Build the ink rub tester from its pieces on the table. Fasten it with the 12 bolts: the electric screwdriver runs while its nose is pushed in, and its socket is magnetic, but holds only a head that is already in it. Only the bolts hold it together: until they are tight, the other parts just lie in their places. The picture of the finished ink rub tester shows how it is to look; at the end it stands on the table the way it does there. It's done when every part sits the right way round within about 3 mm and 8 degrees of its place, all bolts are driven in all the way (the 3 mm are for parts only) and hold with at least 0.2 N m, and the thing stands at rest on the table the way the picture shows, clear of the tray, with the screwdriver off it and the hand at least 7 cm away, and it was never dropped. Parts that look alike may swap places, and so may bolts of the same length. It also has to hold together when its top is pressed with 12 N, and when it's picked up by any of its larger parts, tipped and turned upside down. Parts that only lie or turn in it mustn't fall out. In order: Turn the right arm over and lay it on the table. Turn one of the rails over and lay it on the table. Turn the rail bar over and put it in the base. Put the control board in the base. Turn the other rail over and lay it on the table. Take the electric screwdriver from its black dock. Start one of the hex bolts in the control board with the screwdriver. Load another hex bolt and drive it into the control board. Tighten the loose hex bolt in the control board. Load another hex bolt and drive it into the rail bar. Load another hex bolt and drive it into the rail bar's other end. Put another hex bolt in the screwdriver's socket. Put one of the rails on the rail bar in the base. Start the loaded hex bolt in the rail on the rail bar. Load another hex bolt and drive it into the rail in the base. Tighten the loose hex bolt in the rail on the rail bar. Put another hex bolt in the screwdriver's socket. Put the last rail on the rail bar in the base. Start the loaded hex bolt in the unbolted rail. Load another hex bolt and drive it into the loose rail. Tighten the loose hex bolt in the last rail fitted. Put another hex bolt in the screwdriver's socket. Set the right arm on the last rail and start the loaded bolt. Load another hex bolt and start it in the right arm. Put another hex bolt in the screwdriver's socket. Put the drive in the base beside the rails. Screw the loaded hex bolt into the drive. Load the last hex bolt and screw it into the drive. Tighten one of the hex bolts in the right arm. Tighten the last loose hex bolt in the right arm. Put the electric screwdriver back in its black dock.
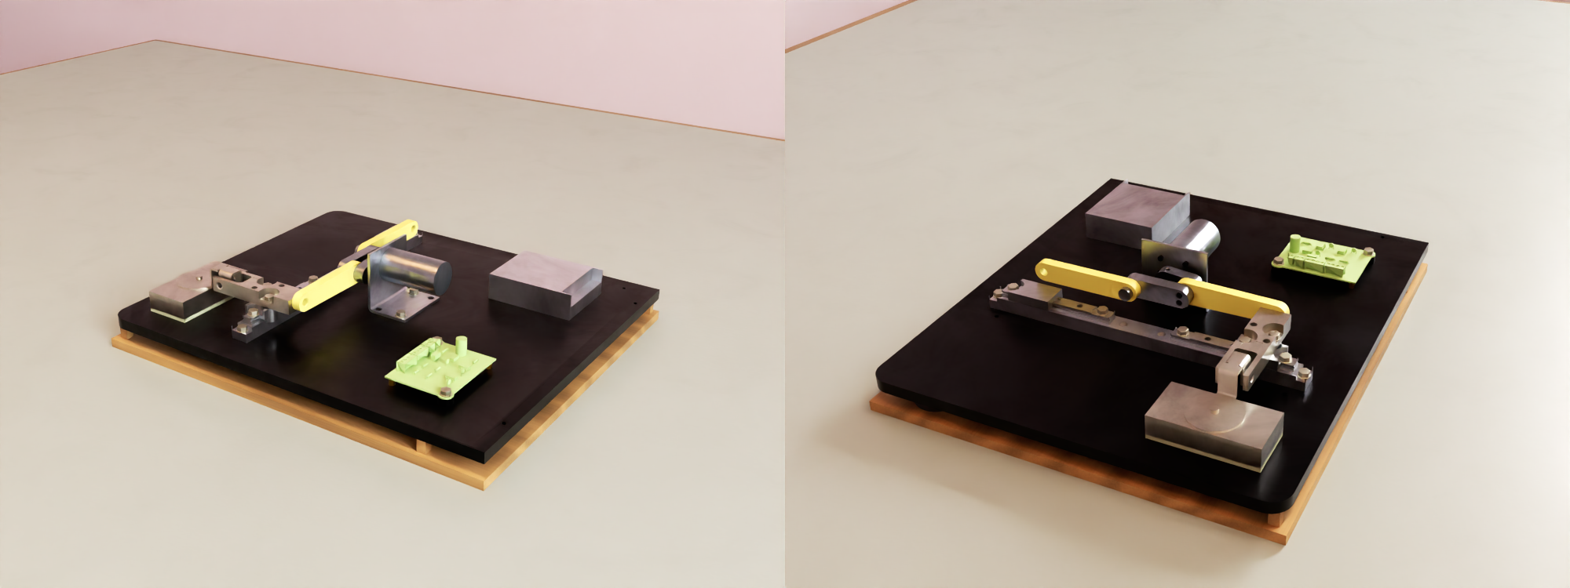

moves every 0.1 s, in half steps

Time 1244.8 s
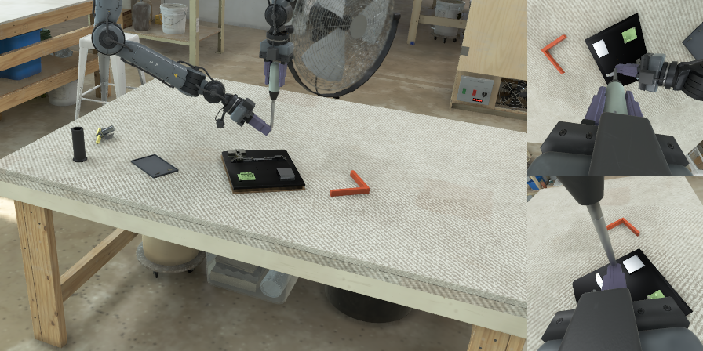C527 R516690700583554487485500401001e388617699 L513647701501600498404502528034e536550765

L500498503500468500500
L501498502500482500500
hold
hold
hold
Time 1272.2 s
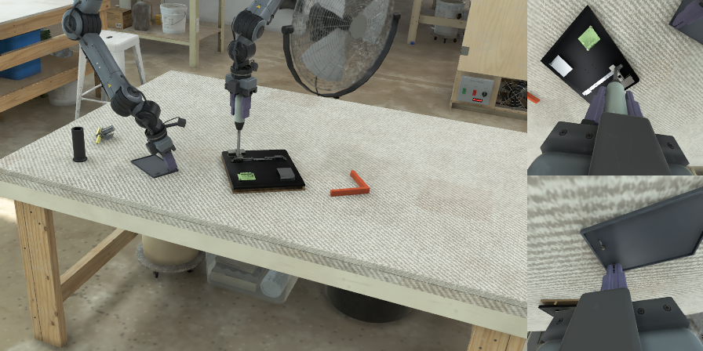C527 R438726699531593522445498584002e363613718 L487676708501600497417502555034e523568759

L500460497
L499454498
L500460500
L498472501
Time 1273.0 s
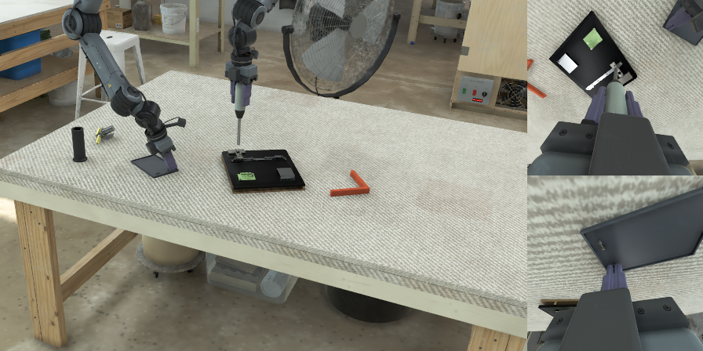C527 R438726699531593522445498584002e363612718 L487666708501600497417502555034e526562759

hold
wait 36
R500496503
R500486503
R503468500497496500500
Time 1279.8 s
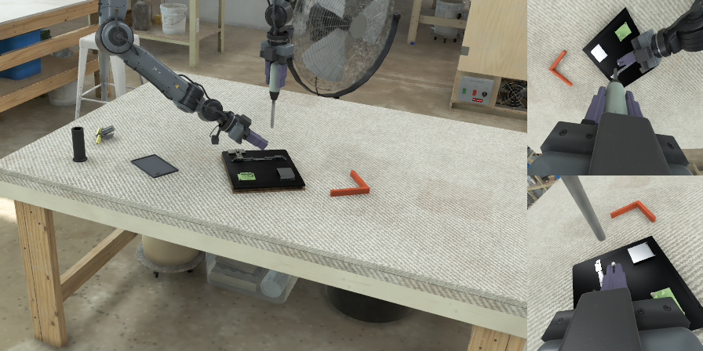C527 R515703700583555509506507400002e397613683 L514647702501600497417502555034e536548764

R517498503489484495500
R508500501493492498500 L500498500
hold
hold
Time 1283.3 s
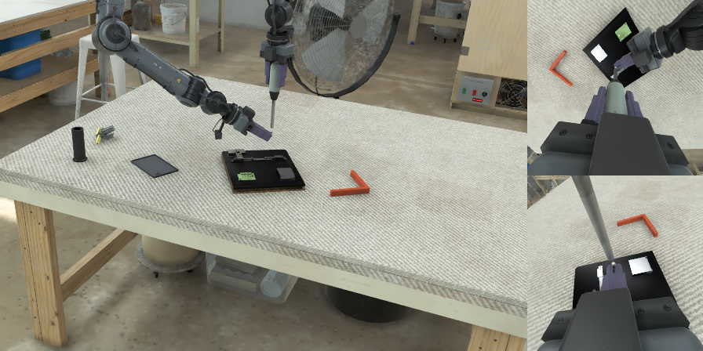C527 R517694700583554512514500401002e396610678 L514647702501600497417502555034e536548764

R500478500
R503486500
R502492499
R500496500
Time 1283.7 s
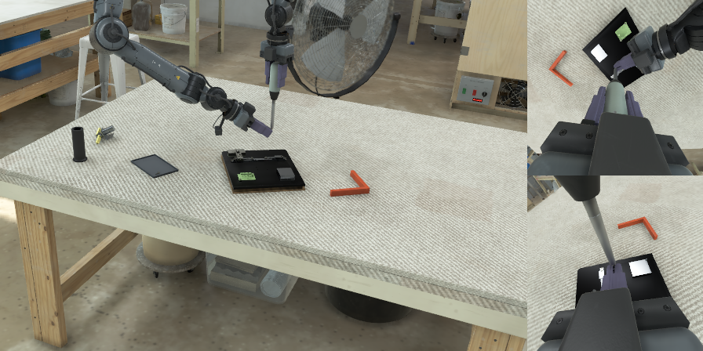C527 R517691700583554513515501401002e395610676 L514647702501600497417502555034e536548764

R498500501
hold
R499500498
R502500496
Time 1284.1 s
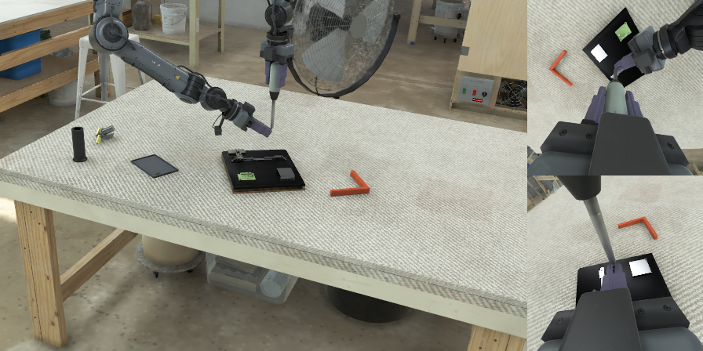C527 R517691700583554513515501401002e394610676 L514647702501600497417502555034e536548764

R502500496500496500500
R503498498500486500500
R502498499
R501496502500506500500
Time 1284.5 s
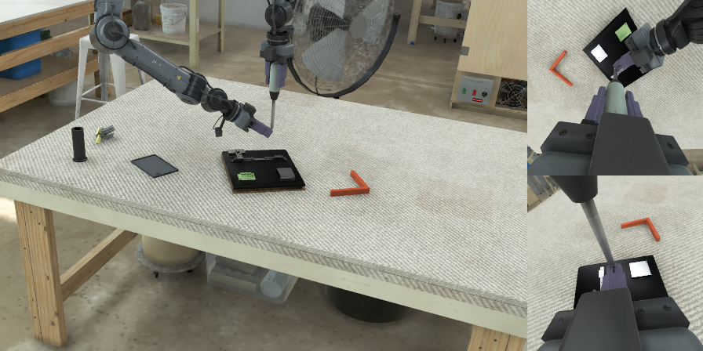C527 R517691699582554517520500402002e396608674 L514647702501600497417502555034e536548764

R500498507500520500500
R499498506502526499500
hold
R500498497499498498500
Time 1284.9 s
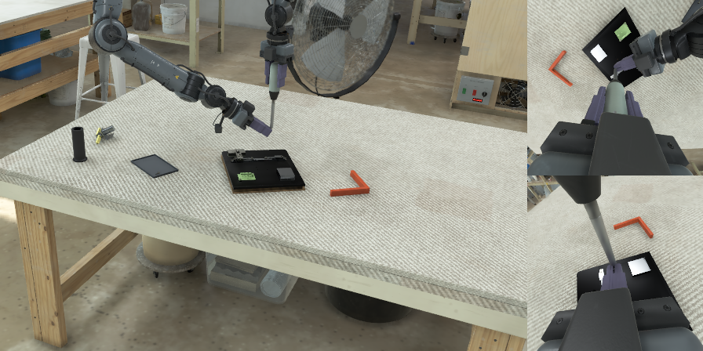C527 R517691700584554507507501400002e393611679 L514647702500600497417502555034e536548764

R501496494499490498500
hold
R498500501
hold
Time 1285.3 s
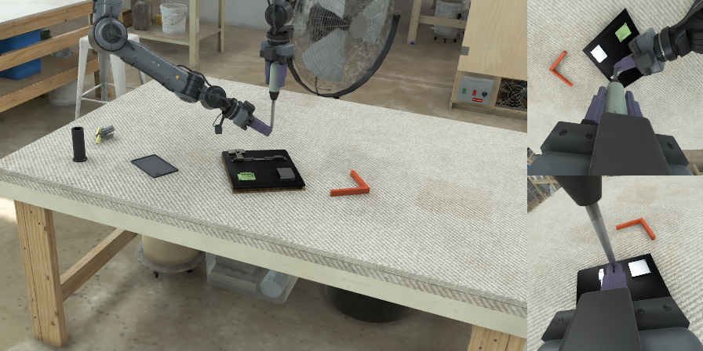C527 R517690700584553510511501401002e393610677 L514647702500600497417502555034e536548765

hold
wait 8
L501498502502498499500
L501498502502486499500
L501500502502470499500
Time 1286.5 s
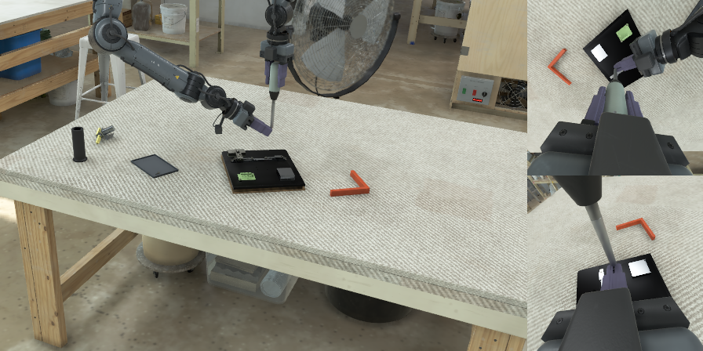C527 R517690700584553510511501401002e393610677 L514647702500600497413502549034e536548765

L500500500503464500500
L501498502502464499500e499504498
R502500499500500500500 L500498503502464499500
R500500500 L500498503503466500500
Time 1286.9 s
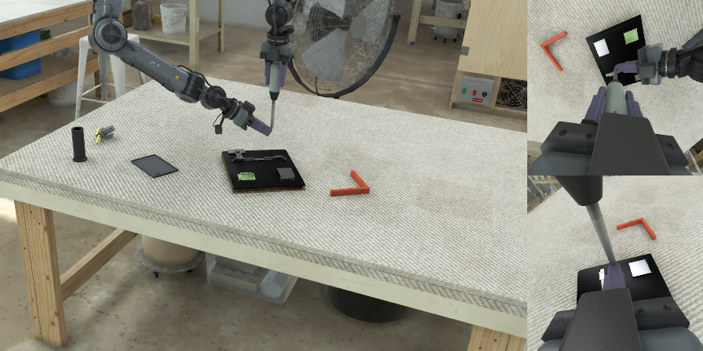C527 R517690700584553510512501401000e393611677 L514647701501600497403502522034e536550765

L498498501502480499500
hold
L501498502
L501498502503500500500
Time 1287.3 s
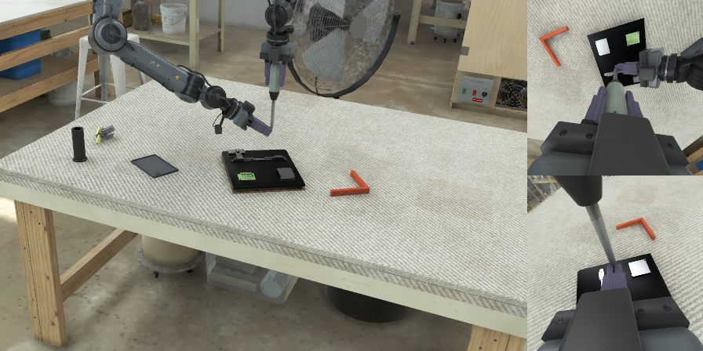C527 R517690700584553510512501401002e393611677 L514647701501600497401502517034e536551766

hold
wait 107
R502500499500500500515
R502500499500500500509
hold
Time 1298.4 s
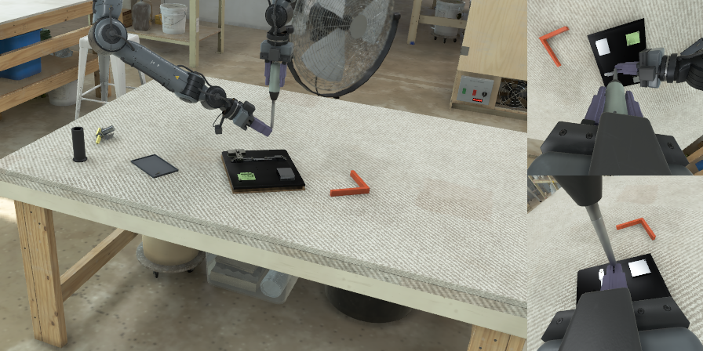C527 R517690700584553510512501401002e393610677 L514647701501600497401502517034e536551766

hold
hold
R500500500
R497502500
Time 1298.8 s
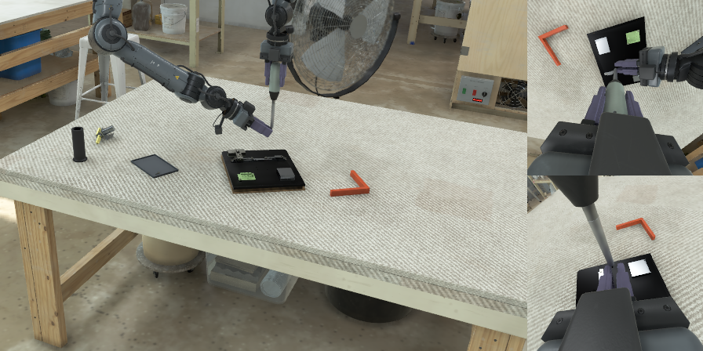C527 R517690700584553510512501401011e393610677 L514647701501600498401502517034e536551765

R490506500
R480506500
R470502497e480490490
R471490494 L502498503
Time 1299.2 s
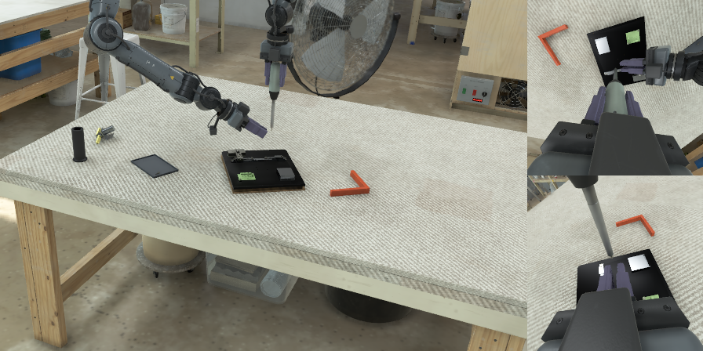C527 R512691699584554510512501401011e391610676 L514647701501600498401501517034e535551765

R484466495 L509498508
R494454499 L519498523
R500462500 L534496542
R501478502 L544498560
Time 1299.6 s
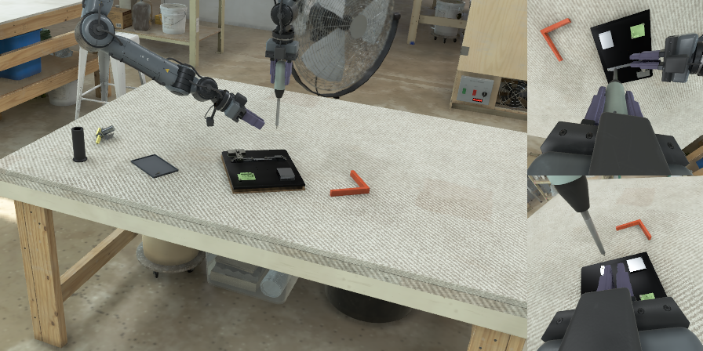C527 R510683699584553510512501401011e386607672 L518647706501600498401502517034e539550770

R502490503 L552502571
L557504577e538490579
L559502581
R500500500 L559500581
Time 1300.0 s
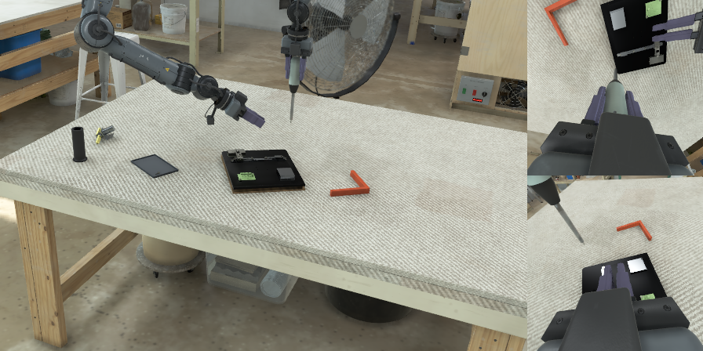C527 R510682699584553510512501401011e385607671 L531648725501600498401502517034e547549787

L559498581500500500500e524484584
L560502582
L558506579
L554508574
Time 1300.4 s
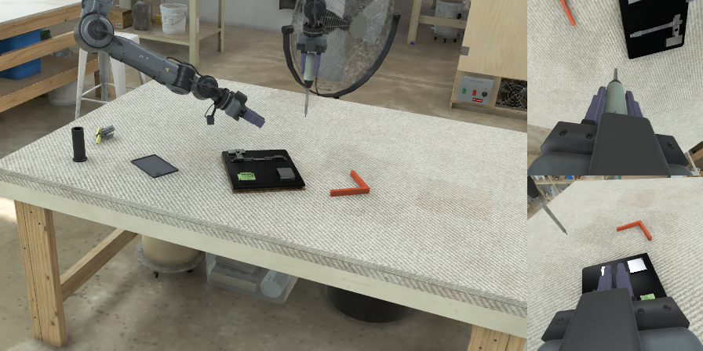C527 R510682699584553510512501401011e385607671 L544649743501600498401502517034e551547806

L547504564e502490560
L539500553
L526498533
L513500518
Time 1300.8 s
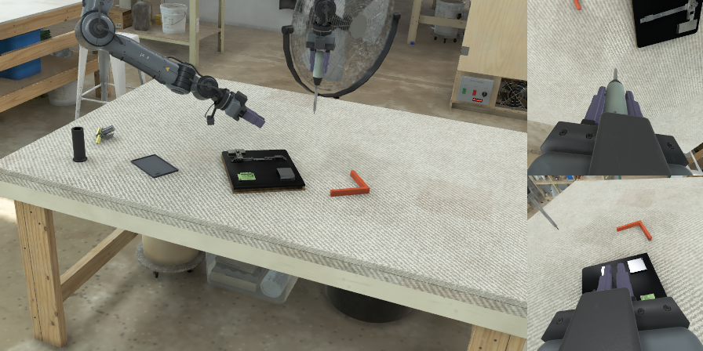C527 R510682699584553510512501401011e386606672 L552649753501600498401502517034e552545816

L505498506
hold
hold
hold
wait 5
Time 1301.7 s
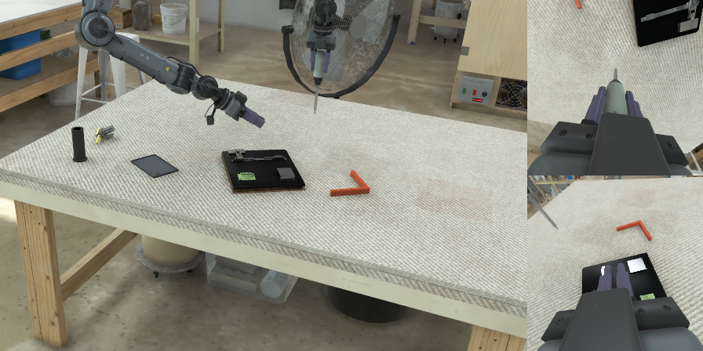C527 R510682699584553510512501401011e386606672 L552649754501600498401502517034e552545817

B497499496
B488498485
B478497472
B468496460
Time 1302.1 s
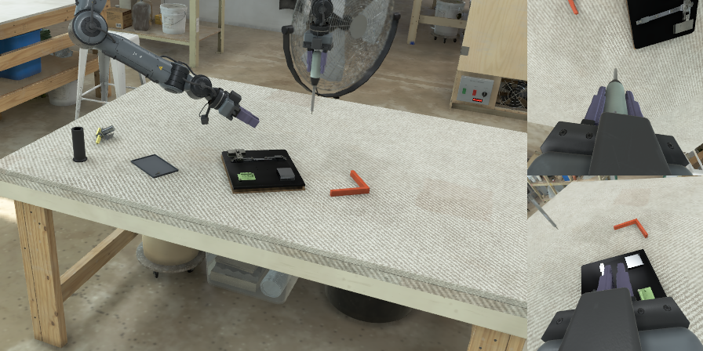C527 R506682698584553508509501400011e377606676 L549649751501600498402502520034e549545814

B459495449
B451495440
B446495433
B443495428
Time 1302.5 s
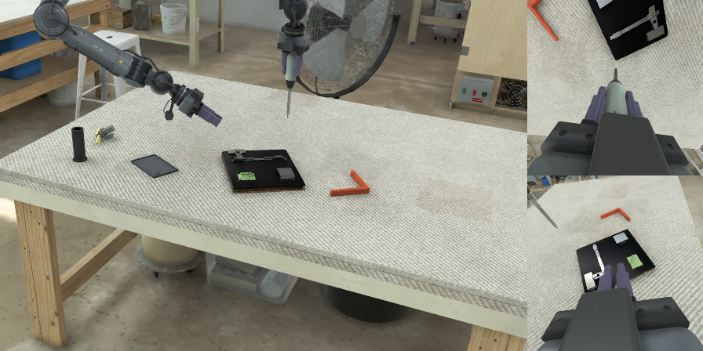C527 R471682695584554492490501401011e344606697 L524649739501600498408502538034e538545802

B441495426
B442495427
L502498501 B444495430
B448495435
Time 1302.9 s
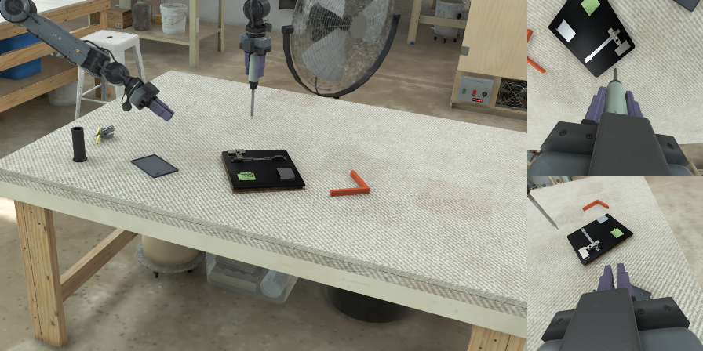C527 R431682701580554473468501405011e308606731 L493649732500600498418502558034e520545790

B455495443
B462495452
B471496464
B482497476
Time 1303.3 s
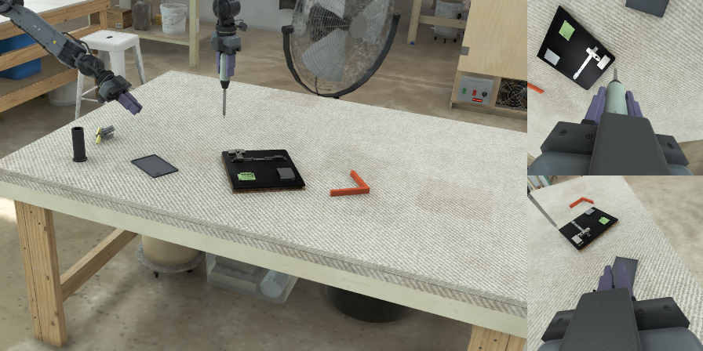C527 R406682710575554461454501411011e288606758 L471650731500600498428502569034e507545784

B494498489
hold
hold
hold
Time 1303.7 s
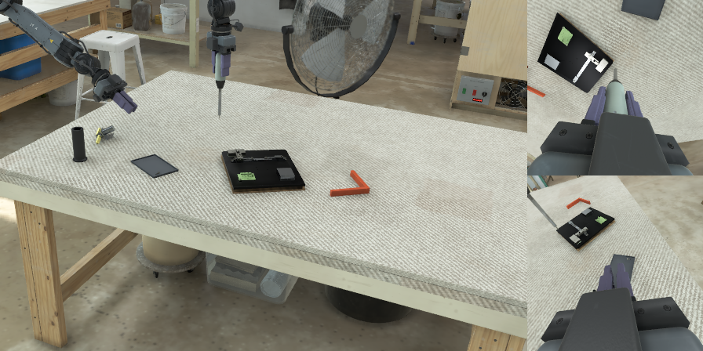C527 R404682710574553460452501412011e286606761 L469649730500600497429502571034e506545783

hold
hold
hold
hold
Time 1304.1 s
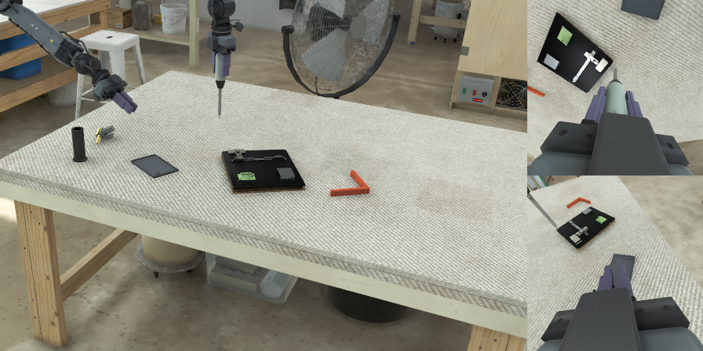C527 R403682710574553460452501412011e286606761 L469649731500600498429502571034e506545783

hold
hold
hold
hold
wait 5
